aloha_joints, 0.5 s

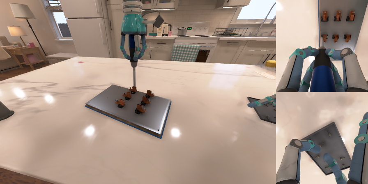R joints 30 71 -35 96 74 -84 36, 424 -463 31, 0 0 -100, 98 -18 0, 12, tips 0 -13 111, 94 0 110, 0 13 111, -95 0 110. L joints 90 24 -72 64 -90 90 -98, 539 55 175, -1 -1 -100, -91 -41 1, 23, tips 0 19 122, 18 0 122, 0 -18 122, -19 0 122. Torso joints 411. Base. Camera 166 7 262, 83 7 -56, 8 -100 0
[1.572, 0.420, -1.261, 1.119, -1.563, 1.579, -1.715, 0.18, 0.000, 0.019, 0.122, 0.018, 0.000, 0.122, 0.000, -0.018, 0.122, -0.019, 0.000, 0.122, 0.519, 1.234, -0.617, 1.678, 1.290, -1.468, 0.621, 0.10, 0.000, -0.013, 0.111, 0.094, 0.000, 0.110, 0.000, 0.013, 0.111, -0.095, 0.000, 0.110, 0.411, 0.000, 0.000, 0.000]

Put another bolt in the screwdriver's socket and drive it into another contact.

[1.563, 0.416, -1.266, 1.116, -1.568, 1.570, -1.725, 0.07, 0.000, -0.008, 0.104, -0.021, -0.001, 0.089, -0.002, 0.020, 0.090, 0.021, -0.001, 0.083, 0.495, 1.194, -0.637, 1.644, 1.244, -1.419, 0.624, 0.10, 0.000, -0.013, 0.111, 0.097, 0.000, 0.108, 0.000, 0.013, 0.112, -0.097, 0.000, 0.108, 0.411, 0.000, 0.000, 0.000]
